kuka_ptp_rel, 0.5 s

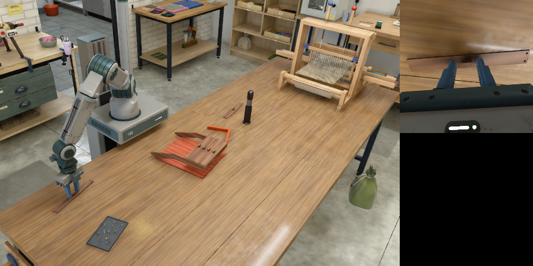R joints 49 49 -25 104 34 34 72, 255 -468 785, 1 0 -100, -22 97 0, 36. Torso joints 506. Base. Camera 1355 -1029 1863, -51 66 -55, 77 63 4

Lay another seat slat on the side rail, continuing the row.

PTP_REL {A1 0.21, A2 0.41, A3 0.31, A4 0.10, A5 0.33, A6 -0.54, A7 -0.31}
